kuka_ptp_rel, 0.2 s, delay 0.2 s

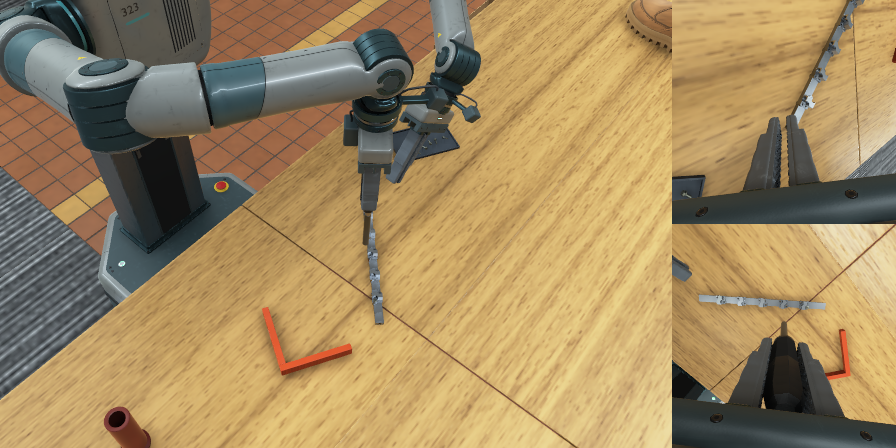R joints 110 13 -101 73 -69 90 19, 682 -37 260, -1 -1 -100, 63 -78 0, 29. L joints 82 51 -92 99 -67 61 35, 595 175 64, -7 -57 -82, -5 -82 58, 8. Torso joints 615. Base. Camera 1058 -569 1020, -39 47 -79, 76 65 0

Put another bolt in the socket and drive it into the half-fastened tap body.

R: PTP_REL {A1 0.03, A2 -0.01, A3 0.02, A4 -0.05, A5 0.02, A6 0.05, A7 -0.03}
R: GRIP(19.5)
L: PTP_REL {A1 1.19, A2 3.85, A3 -0.99, A4 4.56, A5 -5.32, A6 0.67, A7 -11.23}
L: GRIP(9.0)
